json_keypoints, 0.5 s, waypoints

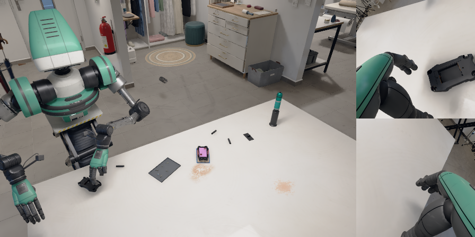R 486 -341 862, 0 0 -100, 100 0 0, 96, tips 15 -12 123, 21 106 124, 4 106 125, -13 107 122, -28 104 102. L 448 -57 834, 0 1 -100, -62 79 1, 86, tips 15 4 124, 23 -97 125, 6 -97 125, -10 -40 66, -22 -39 60. Base. Camera 1362 -241 1738, -66 48 -58, 61 79 -4
{"right": {"points": [486.6, -340.6, 982.2, 428.4, -341.3, 862.3, 544.4, -341.0, 862.1], "thumb": [15.1, -12.0, 123.1], "index": [21.1, 105.7, 124.2], "middle": [4.0, 106.2, 125.3], "ring": [-12.5, 106.8, 121.6], "little": [-28.1, 104.4, 102.2]}, "left": {"points": [448.5, -58.2, 953.9, 415.6, -15.8, 834.2, 481.1, -99.1, 833.6], "thumb": [14.9, 3.8, 124.3], "index": [23.3, -97.3, 125.3], "middle": [6.1, -97.2, 125.3], "ring": [-9.8, -39.9, 65.7], "little": [-21.5, -39.2, 59.6]}, "base": [0.0, 0.0, 0.000]}

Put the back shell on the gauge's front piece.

{"right": {"points": [486.5, -340.5, 982.3, 428.3, -341.0, 862.5, 544.3, -340.7, 862.2], "thumb": [14.9, -11.9, 123.1], "index": [21.1, 105.6, 124.2], "middle": [3.9, 106.2, 125.3], "ring": [-12.6, 106.7, 121.6], "little": [-28.2, 104.3, 102.2]}, "left": {"points": [445.5, -93.1, 927.0, 416.0, -49.6, 806.9, 475.1, -137.0, 807.1], "thumb": [15.0, 3.6, 124.0], "index": [23.2, -97.4, 125.2], "middle": [6.8, -97.7, 124.8], "ring": [-9.8, -40.0, 65.4], "little": [-21.1, -39.3, 59.1]}}
